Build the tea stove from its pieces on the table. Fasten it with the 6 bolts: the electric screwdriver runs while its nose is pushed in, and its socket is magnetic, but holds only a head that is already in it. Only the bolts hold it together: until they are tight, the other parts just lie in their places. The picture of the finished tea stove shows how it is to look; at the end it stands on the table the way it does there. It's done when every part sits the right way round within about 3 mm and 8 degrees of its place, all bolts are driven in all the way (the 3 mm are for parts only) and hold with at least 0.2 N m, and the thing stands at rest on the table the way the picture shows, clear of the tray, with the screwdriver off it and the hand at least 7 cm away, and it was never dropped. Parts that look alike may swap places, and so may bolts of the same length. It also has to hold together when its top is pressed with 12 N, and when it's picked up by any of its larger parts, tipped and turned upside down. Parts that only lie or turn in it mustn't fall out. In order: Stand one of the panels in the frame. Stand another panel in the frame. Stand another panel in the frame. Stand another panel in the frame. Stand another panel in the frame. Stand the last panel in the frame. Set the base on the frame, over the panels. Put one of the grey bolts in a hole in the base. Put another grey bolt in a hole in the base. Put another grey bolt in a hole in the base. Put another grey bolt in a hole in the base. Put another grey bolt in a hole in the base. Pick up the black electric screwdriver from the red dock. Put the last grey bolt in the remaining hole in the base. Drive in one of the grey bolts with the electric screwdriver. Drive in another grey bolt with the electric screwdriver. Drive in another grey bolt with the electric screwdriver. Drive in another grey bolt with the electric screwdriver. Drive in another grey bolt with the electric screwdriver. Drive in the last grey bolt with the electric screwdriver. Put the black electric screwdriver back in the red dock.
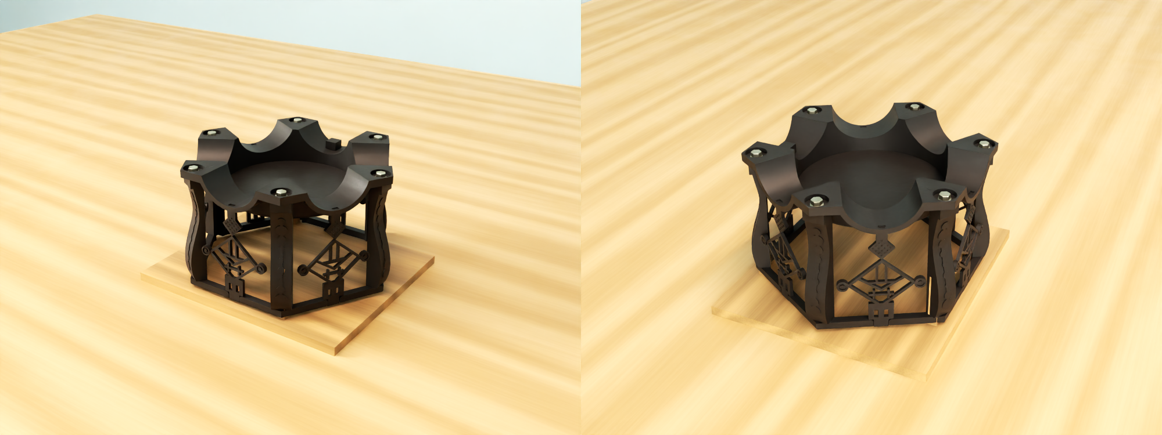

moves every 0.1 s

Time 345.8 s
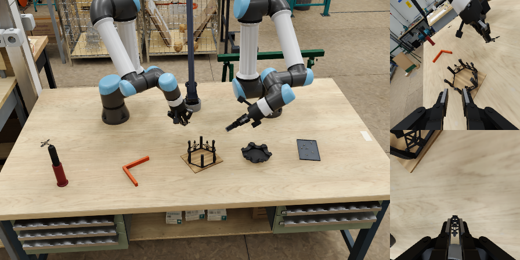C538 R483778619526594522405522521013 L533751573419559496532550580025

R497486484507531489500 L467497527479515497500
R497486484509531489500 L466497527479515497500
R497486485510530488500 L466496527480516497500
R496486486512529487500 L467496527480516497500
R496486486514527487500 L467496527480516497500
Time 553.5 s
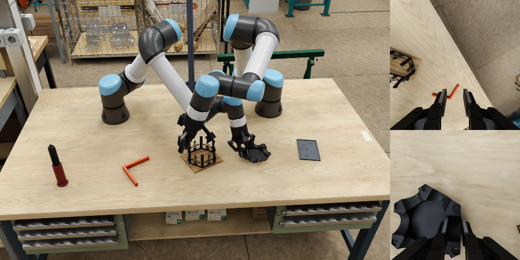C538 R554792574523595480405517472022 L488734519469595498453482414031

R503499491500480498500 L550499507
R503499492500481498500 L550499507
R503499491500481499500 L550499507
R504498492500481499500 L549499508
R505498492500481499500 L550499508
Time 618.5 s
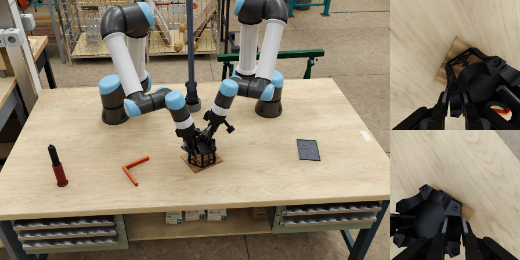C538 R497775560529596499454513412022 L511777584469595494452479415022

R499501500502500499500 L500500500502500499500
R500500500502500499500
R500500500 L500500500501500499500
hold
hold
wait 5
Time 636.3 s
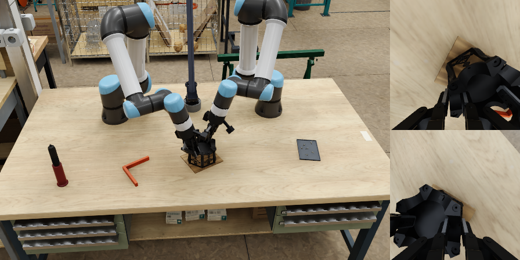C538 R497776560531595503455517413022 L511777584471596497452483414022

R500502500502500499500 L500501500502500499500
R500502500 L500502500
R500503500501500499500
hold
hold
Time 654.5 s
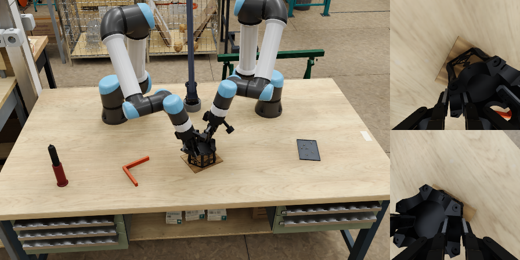C538 R497777560532595504455519413022 L511777584471596499452484414022

R499499500
R499499500500500499500 L500500500
R500500500
R500500500 L500501500
hold
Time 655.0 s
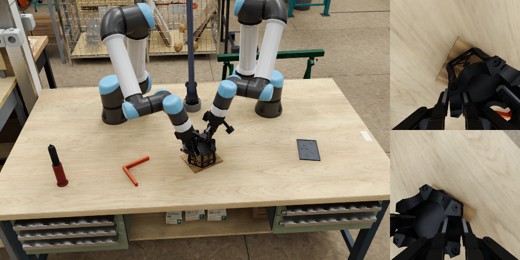C538 R497777560532595504454519413022 L511777584472596499451485414022

hold
hold
hold
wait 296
R500500500500500500514 L500501500500500500515
R500500500500500500507 L500501500500500500507
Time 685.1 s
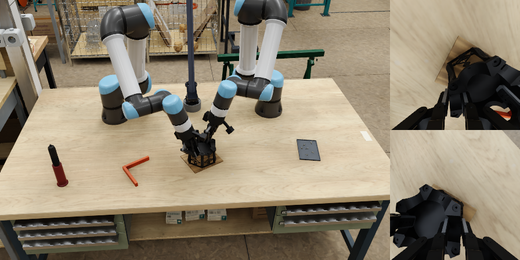C538 R497777560532595504454519413030 L511777584471596499451485414025

hold
hold
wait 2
R500499500 L500499500
R498494499 L501497500
R496487499 L502495500
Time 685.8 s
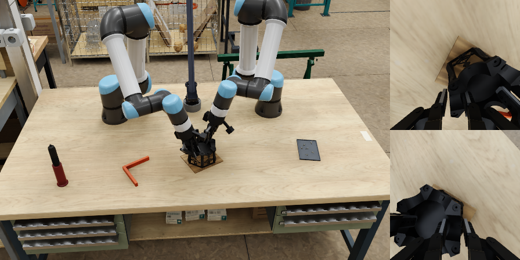C538 R497776560532595504454519413029 L511777584471596499451485414029

R493479499 L503490500
R489473498500500501517 L504485500
R482472495 L505483500
R474475491500499502500 L506484501
R465478486 L505485501
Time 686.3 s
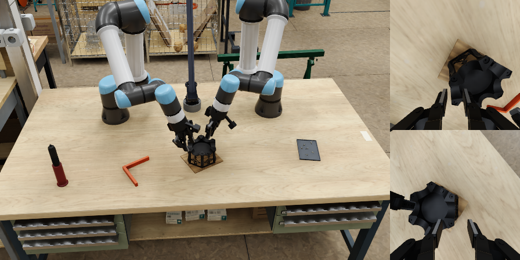C538 R490764558532595504454519413046 L513770584471596499451484414029

R459480483500500503500 L503487500
R458480483500500504500 L502491499
R458479483500499504500 L502493499
R457479483500499504500 L501495500
R457480482500500504500 L499497500
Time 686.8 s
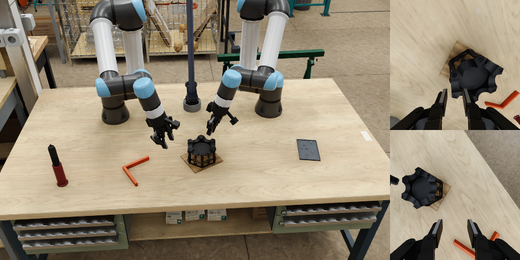C538 R468752550527596503454516413046 L515765584471596499451484414029

R458481481500500504500 L495498501499502498500
R458481481500499504500 L491499502499504497500
R456481483500499504500 L485499502499506495500
R455482485500500504500 L480500502498508493500
R454485487500500504500 L476500504498510491500
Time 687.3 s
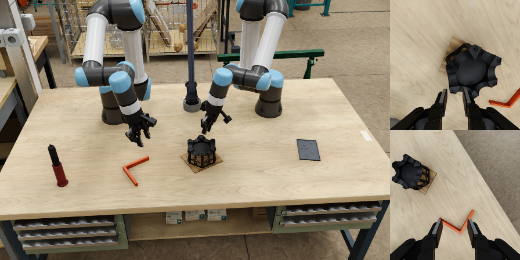C538 R442741539521598502454512412046 L508764585478598499443487419029

R454486488500499504500 L476499505498511491500
R453487489500499503500 L477499504499511491500
R451487491499500503500 L478499503499511492500
R451491493500500504500 L481500502500509493500
R451492494500499504500 L484499502500507494500
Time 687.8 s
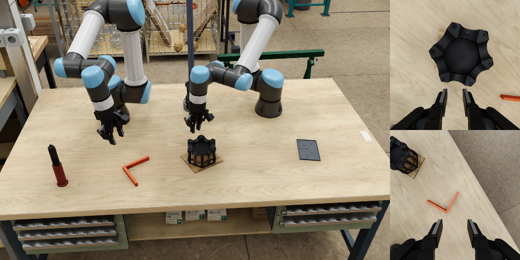C538 R419734534516599501454509412046 L497763587493600500427495432029

R450494495500499504500 L487500502500506496500
R450495497500500504500 L490500502500505497500
R450496498500500504500 L493501502500503498500
R449496499500500504500 L496500501500501499500
R449497500500499504500
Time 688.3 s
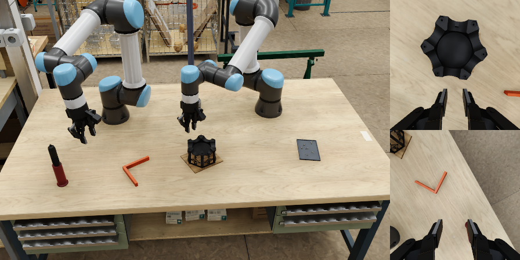C538 R389731533510600501454505411046 L491763587500600500421500438029

R449499501500499503500
R449501500499500503500
R451502499499500504500
R454502500500500504500
R458502500500500504500
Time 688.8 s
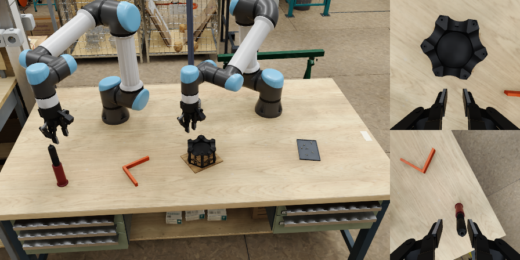C538 R362731533504600500455502411046 L491764588500600500422500438029

R465503500
R474503501500500502500
R485506501
R495506500
R499504500
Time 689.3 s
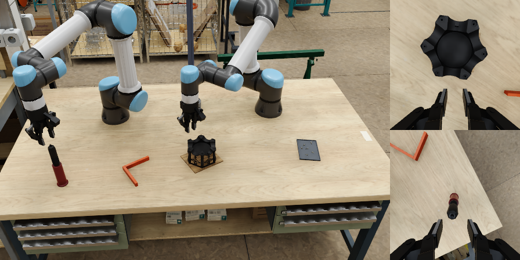C538 R350734533502600500455501411046 L491764588500600500422500438029

hold
hold
hold
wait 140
L501500500
L506500500500496500500
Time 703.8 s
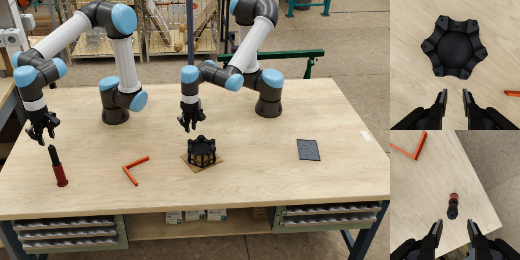C538 R350734533501600500455501411046 L492764588500600500422500437029

L513500500500490500500
L524500499500481500500
L534500498500473500500
L541500499500469500500
L546501499500467499484
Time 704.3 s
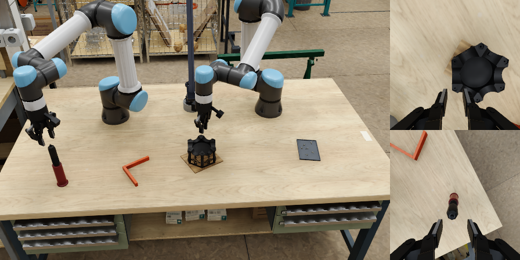C538 R350734533502600500455501411046 L508764587499600500457500410029

L546502499500467499500
L545502499500467499500
L545503498500466499500
L544504497500466499500
L544505497501466499500
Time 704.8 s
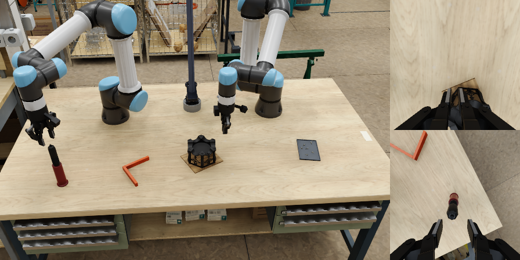C538 R350734533502600500455501411046 L533765586499600500519500402013

L543504498501467499500
L544504498500467499500
L545504497500467499500
L544505497500466499500
L543507498500467499500
